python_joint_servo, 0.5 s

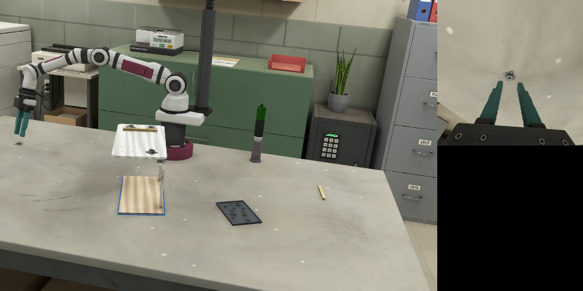R joints 81 69 44 -4 68 -77, 149 -579 48, 23 -12 -97, 49 87 1, 32. Camera 1778 473 669, -94 -15 -32, -19 98 9
arm.servo_j([1.407, 1.210, 0.774, -0.068, 1.189, -1.337])
arm.gripper.move(0.032)

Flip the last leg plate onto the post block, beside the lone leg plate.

arm.servo_j([1.406, 1.228, 0.764, -0.074, 1.171, -1.331])
